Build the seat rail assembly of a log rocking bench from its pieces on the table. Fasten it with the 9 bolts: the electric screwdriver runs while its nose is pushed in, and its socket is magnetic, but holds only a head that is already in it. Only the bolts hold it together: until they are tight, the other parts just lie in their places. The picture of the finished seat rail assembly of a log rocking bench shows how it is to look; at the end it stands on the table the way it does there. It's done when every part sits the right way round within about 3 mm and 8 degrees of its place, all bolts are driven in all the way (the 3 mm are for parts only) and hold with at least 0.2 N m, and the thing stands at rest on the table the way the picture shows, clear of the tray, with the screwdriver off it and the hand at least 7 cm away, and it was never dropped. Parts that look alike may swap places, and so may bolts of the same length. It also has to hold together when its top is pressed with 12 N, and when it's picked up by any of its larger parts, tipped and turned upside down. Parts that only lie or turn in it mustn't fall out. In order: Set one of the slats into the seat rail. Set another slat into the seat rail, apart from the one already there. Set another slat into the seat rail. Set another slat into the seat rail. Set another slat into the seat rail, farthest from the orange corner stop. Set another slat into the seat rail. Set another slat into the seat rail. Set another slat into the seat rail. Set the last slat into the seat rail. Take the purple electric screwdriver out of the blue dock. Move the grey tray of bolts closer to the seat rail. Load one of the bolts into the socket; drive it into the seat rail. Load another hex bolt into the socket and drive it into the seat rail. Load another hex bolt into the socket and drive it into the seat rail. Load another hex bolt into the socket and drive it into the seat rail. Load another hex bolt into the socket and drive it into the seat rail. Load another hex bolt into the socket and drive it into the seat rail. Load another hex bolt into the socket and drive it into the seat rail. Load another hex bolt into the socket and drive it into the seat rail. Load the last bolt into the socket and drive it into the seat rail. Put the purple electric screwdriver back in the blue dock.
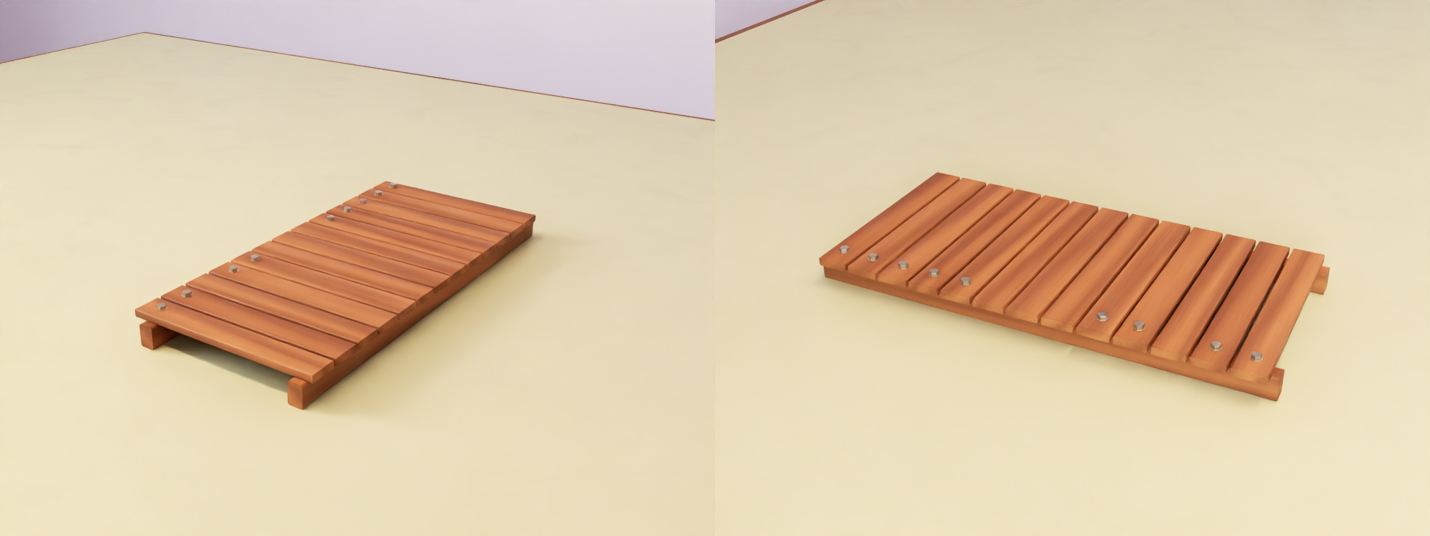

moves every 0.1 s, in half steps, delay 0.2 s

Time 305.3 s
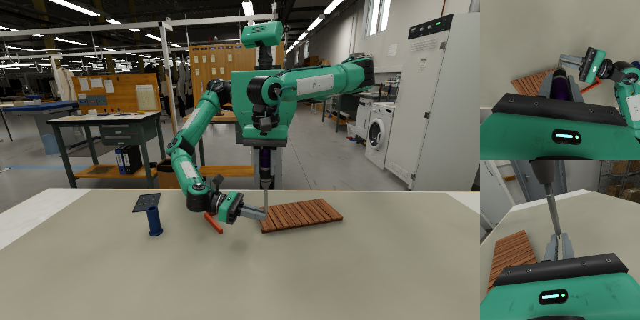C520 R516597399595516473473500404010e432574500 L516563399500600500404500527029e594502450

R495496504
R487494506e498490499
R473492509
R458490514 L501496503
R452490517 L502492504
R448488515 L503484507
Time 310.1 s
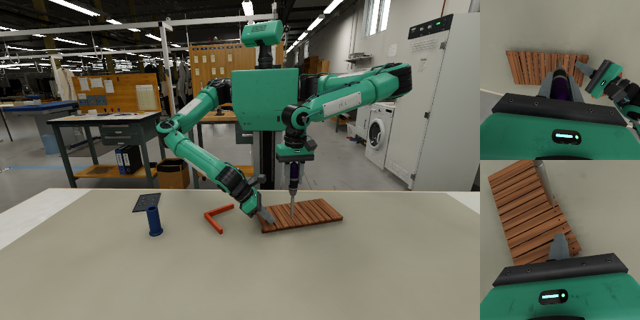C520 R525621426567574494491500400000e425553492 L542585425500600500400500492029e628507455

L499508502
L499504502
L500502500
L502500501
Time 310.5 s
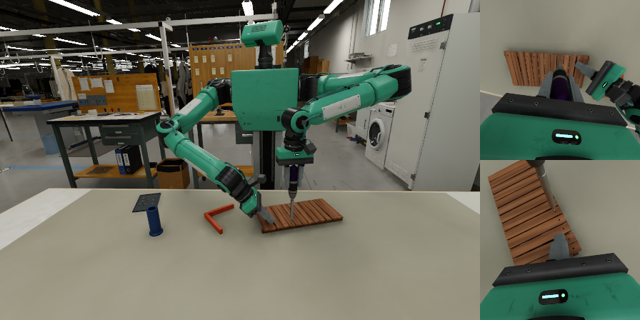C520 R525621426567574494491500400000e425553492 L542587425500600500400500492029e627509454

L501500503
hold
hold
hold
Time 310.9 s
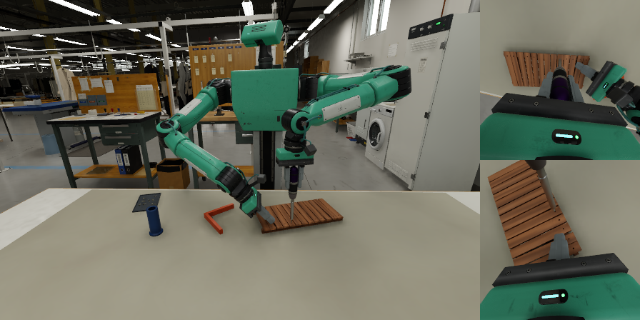C520 R525621426567574494491500400000e425553492 L542588425500600500400500492029e627509454

hold
hold
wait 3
L499500502
L500504500
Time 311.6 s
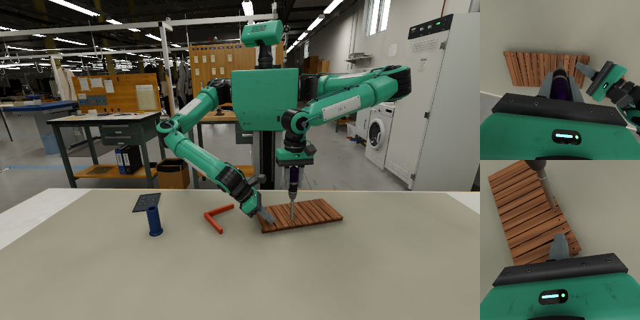C520 R525621426567574494491500400000e425553492 L542588425500600500400500492029e627509454

hold
L502502501
hold
L501504503
hold
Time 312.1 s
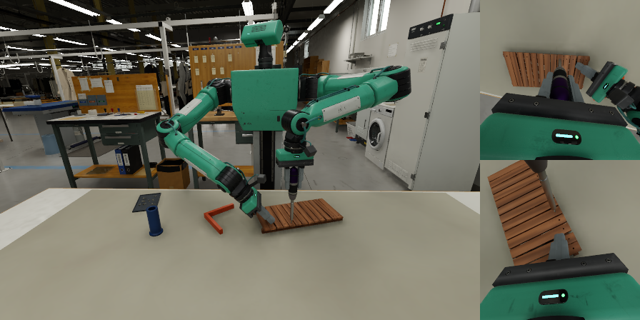C520 R525621426567574494491500400000e425553492 L542588425500600500400500492029e627509454

L502506501
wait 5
L501502503
L501498503
L502494501
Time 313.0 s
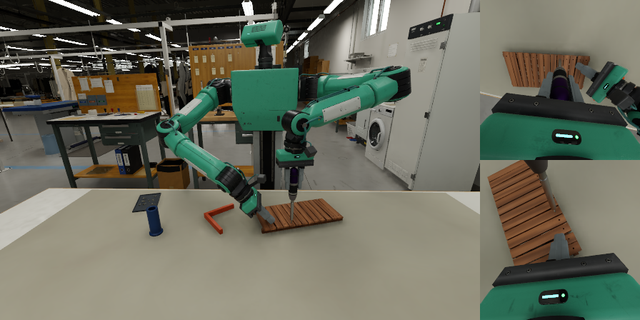C520 R525621426567574494491500400000e425553492 L542589425500600500400500492029e627510454

L500494500
L499492502
hold
hold
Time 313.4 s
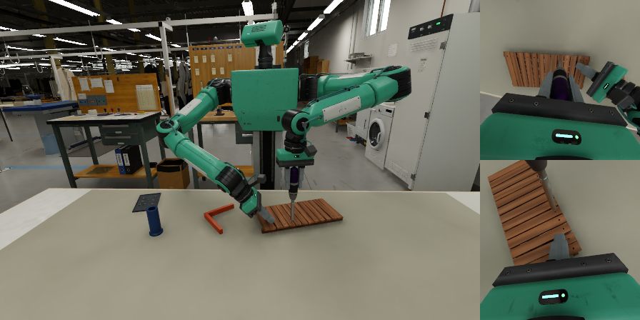C520 R525621426567574494491500400000e425553492 L542588425500600500400500492029e627509454

hold
hold
hold
hold
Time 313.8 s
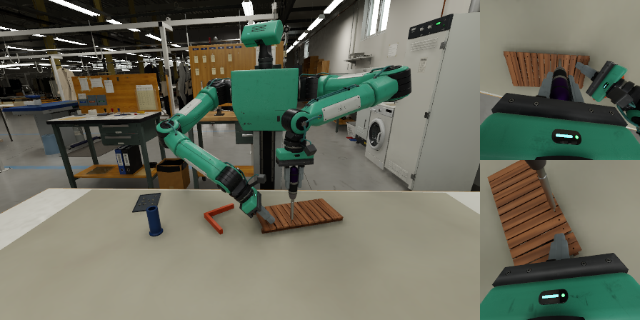C520 R526621426567574494491500400000e425553492 L542588425500600500400500492029e627509455

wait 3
L499498502
L499500502
L499502502
L499502502
L499502502
L499502502
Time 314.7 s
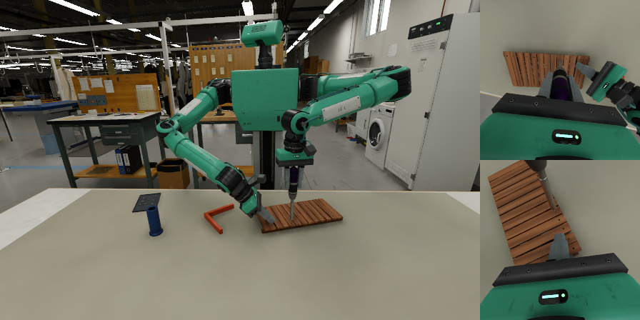C520 R526621426567574494491500400000e425553492 L542588425500600500400500492029e627509454

hold
L502504501
hold
L502506501
hold
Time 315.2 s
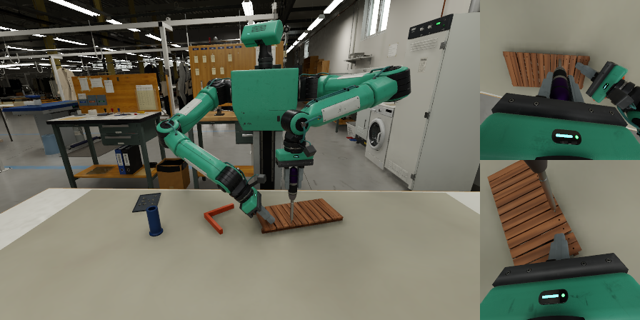C520 R525621426567574494491500400000e425553492 L542588425500600500400500492029e627510454

hold
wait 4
L501498503
L501494503
L502494501e494492499
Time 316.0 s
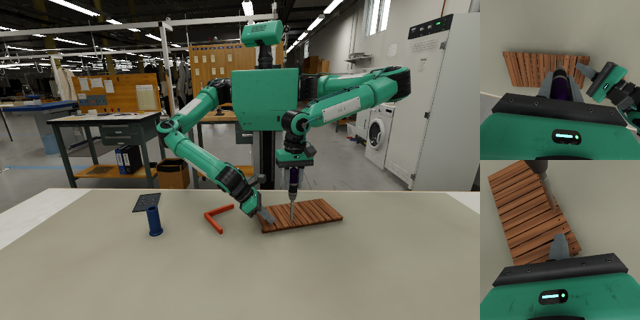C520 R525621426567574494491500400000e425553492 L542589425500600500400500492029e627510454

L500492500
hold
hold
hold
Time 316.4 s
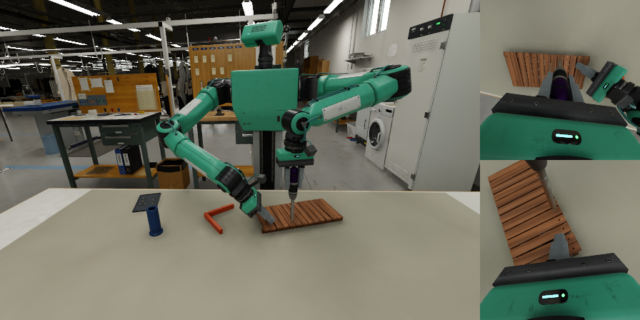C520 R525621426567574494491500400000e425553492 L542588425500600500400500492029e627508454

hold
hold
hold
hold
hold
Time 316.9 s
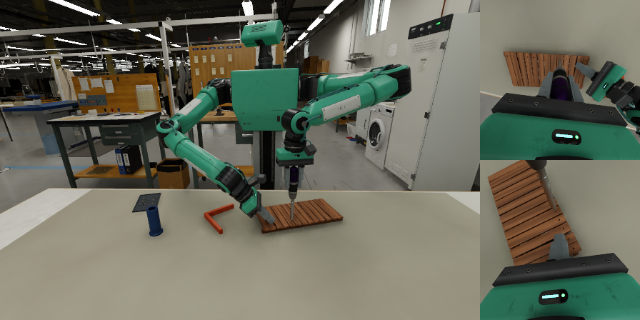C520 R526621426567574494491500400000e425553492 L542588425500600500400500492029e627508454

hold
L499500502
L499502502
L498504503
L499502502
L501502503
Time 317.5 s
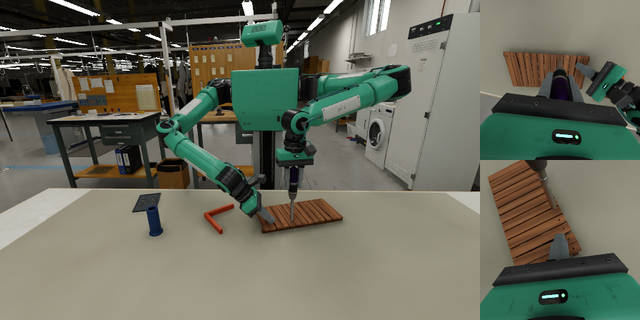C520 R526621426567574494491500400000e425553492 L542588425500600500400500492029e627509454

hold
L501500503
hold
L502500501
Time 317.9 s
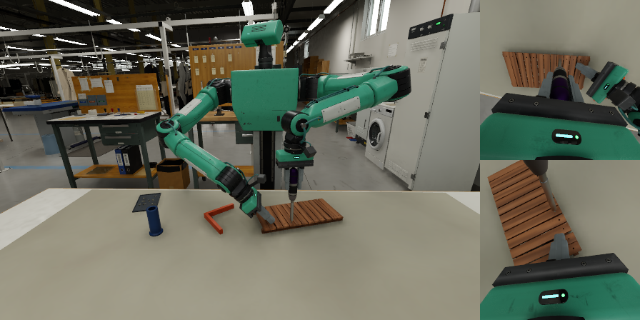C520 R526621426567574494491500400000e425553492 L542589425500600500400500492029e627509454

hold
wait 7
L499498502
L499502502
L497506501
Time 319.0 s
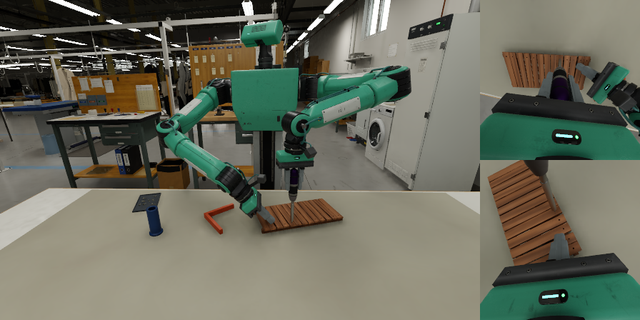C520 R526621426567574494491500400000e425553492 L542589425500600500400500492029e627509454

L497508501
L499512502
hold
hold
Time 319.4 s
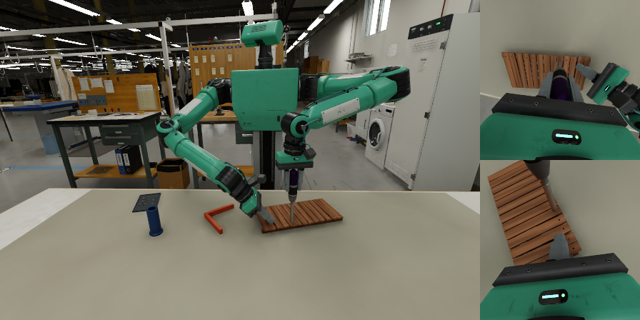C520 R526621426567574494491500400000e425553492 L542590425500600500400500492029e626510454

hold
L501508503
L501510503
hold
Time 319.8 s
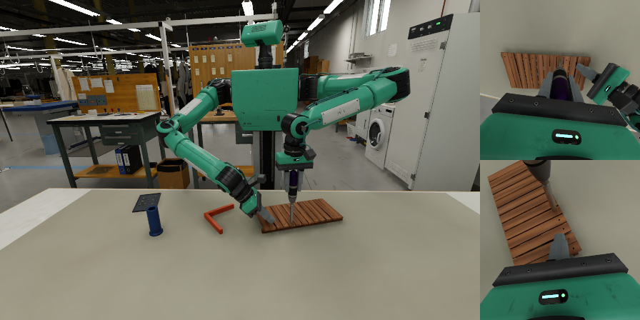C520 R526621426567574494491500400000e425553492 L542591425500600500400500492029e626510454

hold
hold
L501508503
hold
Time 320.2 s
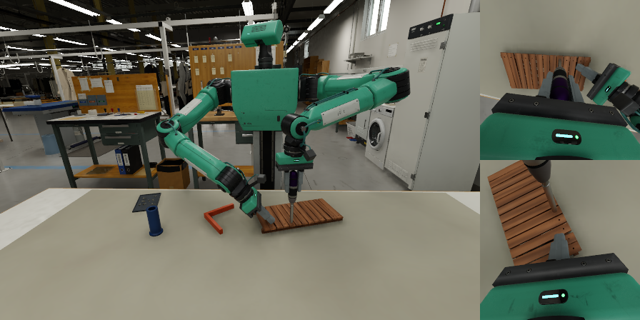C520 R525621426567574494491500400000e425553492 L542591425500600500400500492029e626511454

L501510503
hold
hold
hold
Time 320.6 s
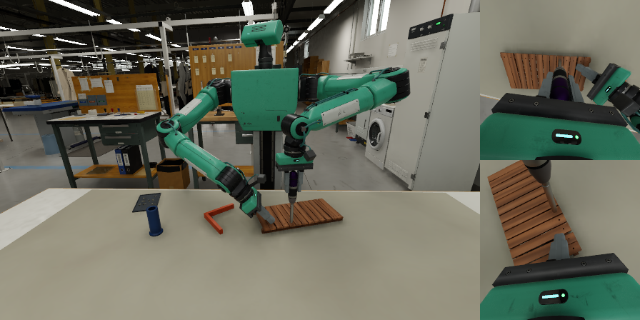C520 R525621426567574494491500400000e425553492 L542592425500600499400500492029e626511454

hold
hold
L501510503
hold
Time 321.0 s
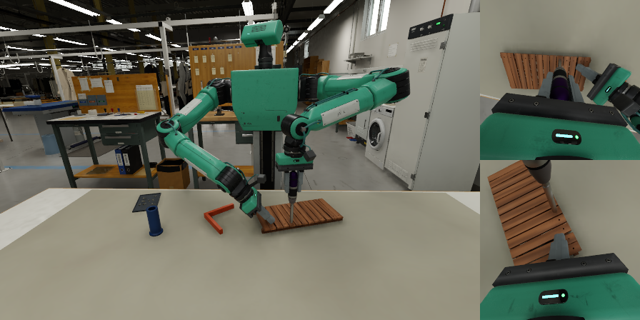C520 R525621426567574494491500400000e425553492 L542592425500600500400500492029e626511454

hold
hold
hold
hold
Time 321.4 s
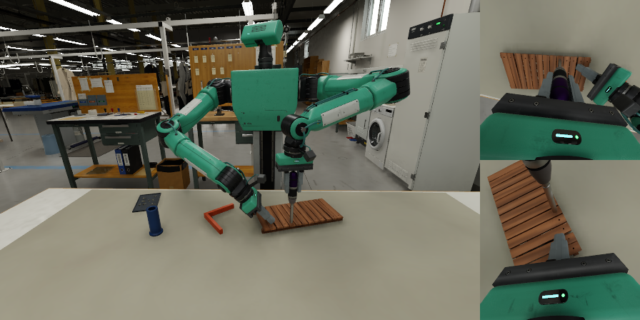C520 R525621426567574494491500400000e425553492 L542592425500600499400500492029e626511454

hold
L501510503
hold
hold
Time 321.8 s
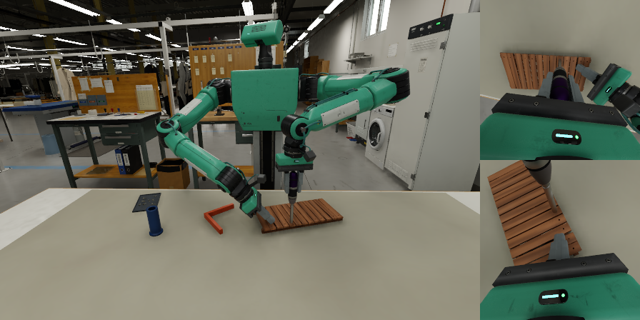C520 R525621426567574494491500400000e425553492 L542592425500600500400500492029e626511454

hold
hold
hold
L501510503
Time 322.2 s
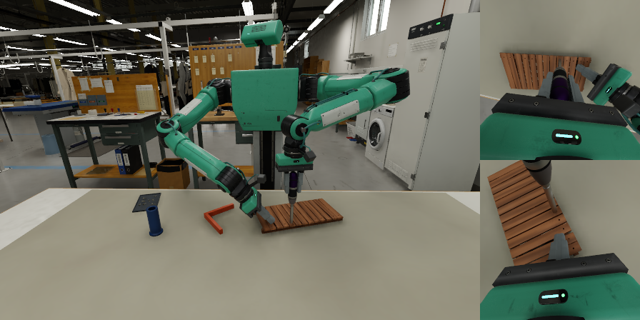C520 R525621426567574494491500400000e425553492 L542592425500600500400500492029e626511454

hold
hold
hold
hold
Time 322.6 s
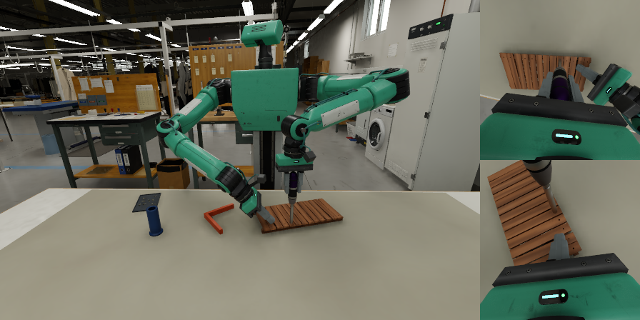C520 R525621426567574494491500400000e425553492 L542592425500600500400500492029e626511454

hold
L501510503
hold
hold
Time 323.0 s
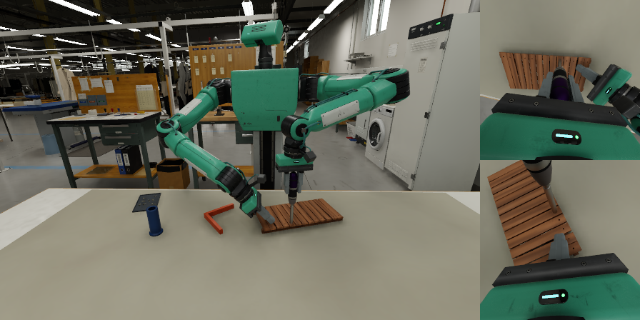C520 R525621426567574494491500400000e425553492 L542592425500600500400500491029e626511454

hold
hold
Le512770538
Re506504499
L508506498e517708541
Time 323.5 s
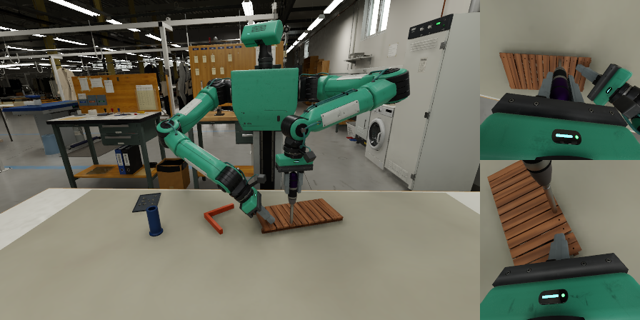C520 R525621426567574494491500400000e425553492 L541592425501600499400501492029e626511454

L515504495
L509502501
L501492503500500500500
L499492502
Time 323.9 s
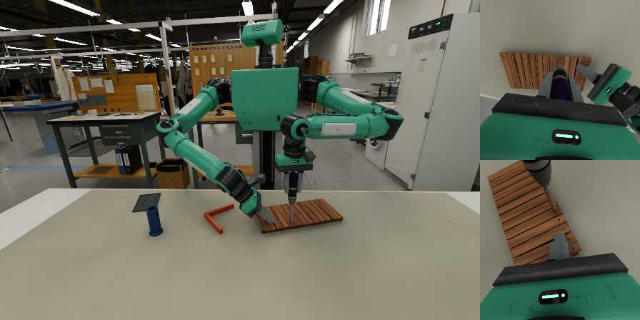C520 R525621426567574494491500400000e425553492 L542592425500600500400500491029e628544459

L501486503
L501476503
L501466503
L499468502
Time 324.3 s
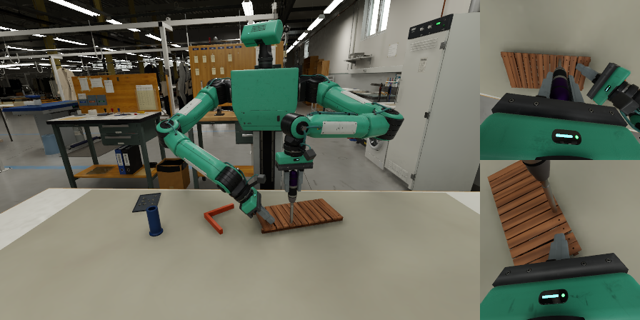C520 R525621426567574494491500400000e425553492 L542589425500600500400500491029e628543458

hold
hold
hold
hold
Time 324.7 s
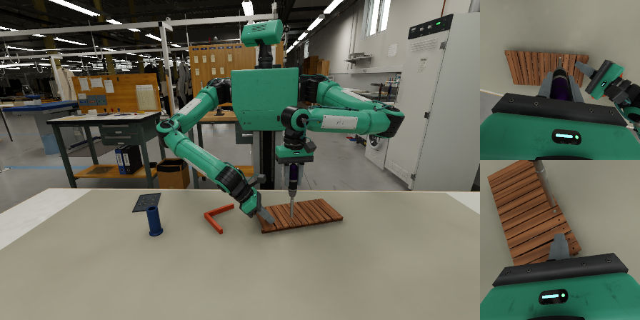C520 R525621426567574494491500400000e425553492 L541586425500600500400500491029e628541458

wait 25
R501498503 L502490501
R501490503 L502482501
R495472504 L501474503
R487452506 L500470504
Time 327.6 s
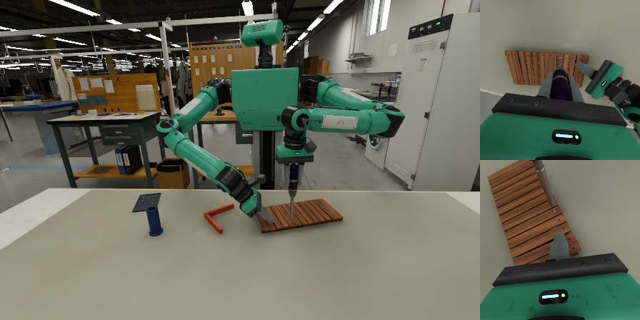C520 R525621426567574494491500400000e425552492 L542584425500600500400500491029e628541458

R470440510498498503500 L498466503
R452434517497498508514 L499462502
R432448531496498510510 L499456502
R414470543495498511500 L501452503
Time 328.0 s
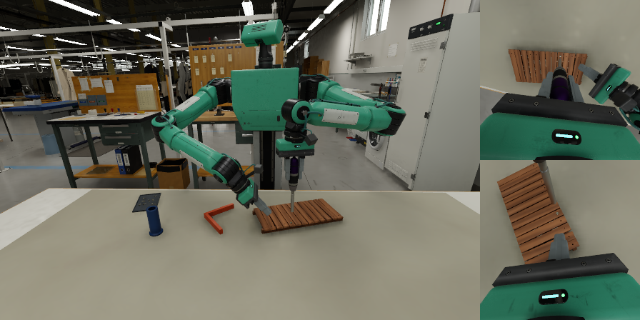C520 R520610428565576494491499400011e418544493 L542578425500600500400500491029e628538457

R403490550496496514500 L498450503e494474491
R402498552496494514500 L498452503e496462491
R399500553498494515500 L501456503e500454493
R402500552497496517500 L502460501
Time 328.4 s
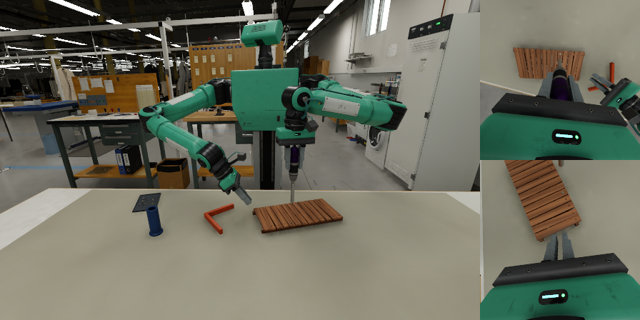C520 R500606437557582492494495400010e403537503 L541568425500600500400500491029e628532456

R402500552497496520500 L501464503e498468496
R402502555498496518500 L501468503
R402502555498494518500 L502472501e498470496
R402502555497494520500 L502478501e499470497
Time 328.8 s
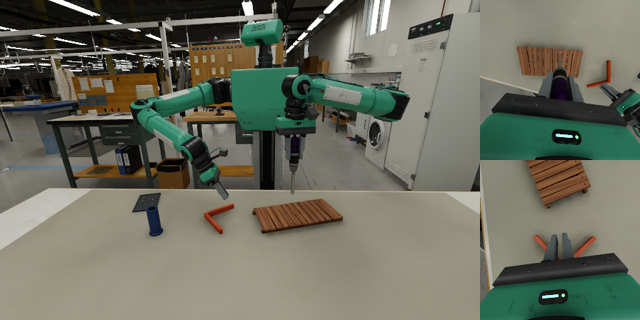C520 R479606448547588492498492400010e390531516 L542561425500600500400500491029e628525455

R401498554499496521500 L502482501
R401500554502496520500
R403502550502494520500
R401500549502494520500
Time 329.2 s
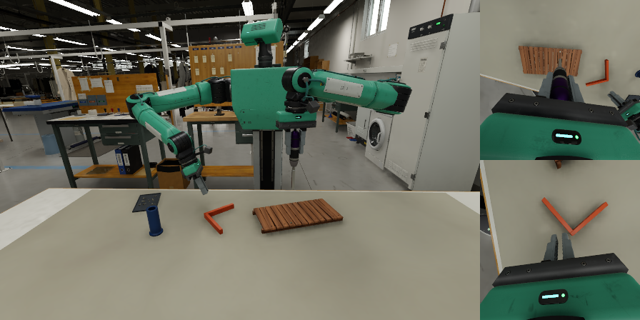C520 R458607459535593492502491400010e381526531 L542558425500600500400500491029e628521455

R402500552502496520500
R402500552503496518500
R402498552503496518500
R402498552503496518500
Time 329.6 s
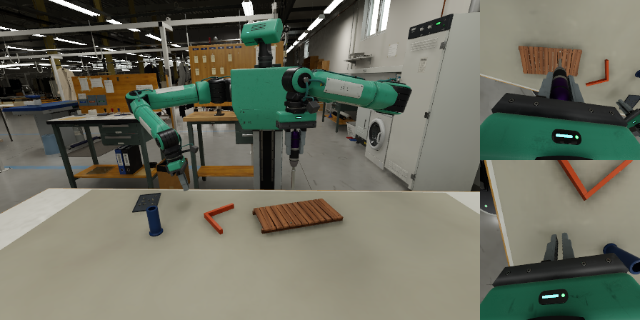C520 R439607468523597494506492401010e376523542 L542558425500600500400500491029e628521455

R401500554504498517500
R401500554504498517500
R402500555505498515500
R405502554505496515500
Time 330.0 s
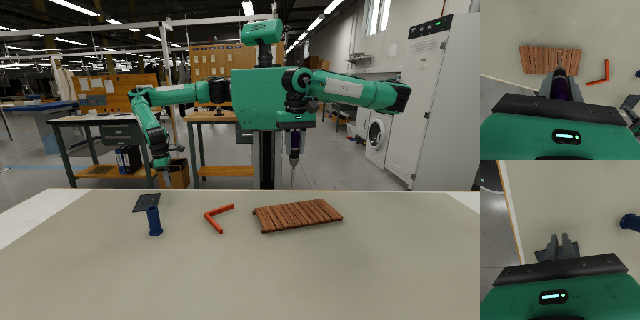C520 R415607481510599497510496401010e372521562 L542558425500600500400500491029e628521455

R413514549504498512500
R424528542504498509500
R453540527503500507500
R482542510
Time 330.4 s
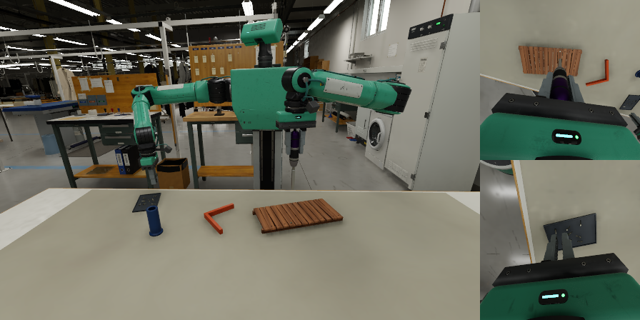C520 R396611491502600500512500401010e371520574 L542558425500600500400500491029e628521455

R499530502501500503500
R502512501
R503500502
hold
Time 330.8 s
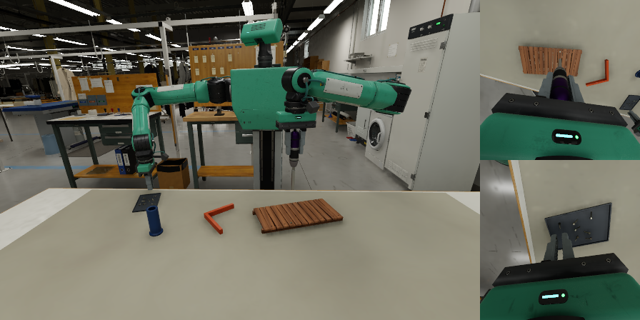C520 R394617492500600501512501401010e371521572 L541558425500600500400500491029e628521455

hold
hold
hold
hold
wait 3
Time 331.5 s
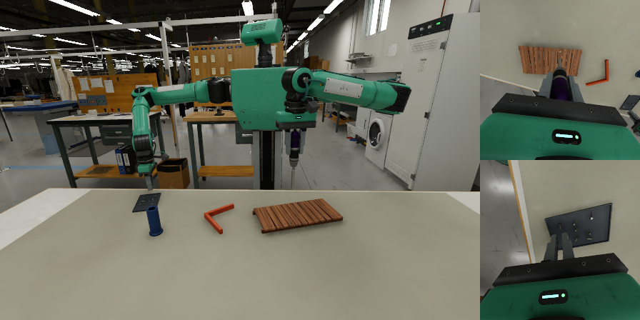C520 R394617492500600501512501401010e371521572 L541558425500600500400500491029e628521455

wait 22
R502514501500502500500
R503532499497506501500
R503538499497508501500
R502530501
R502516501
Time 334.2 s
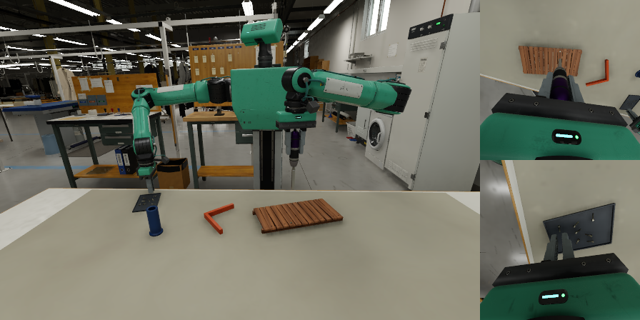C520 R394623492500600500509500400010e371522570 L541558425500600500400500491029e628521455

hold
hold
hold
hold
hold
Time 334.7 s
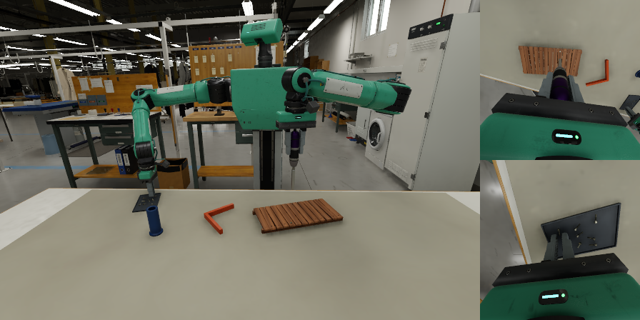C520 R394625492500600499508499400010e372523570 L541558425500600500400500491029e628521455

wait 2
R503502502
R503506502500502500500
R502506501
R501504503
R501502503
hold
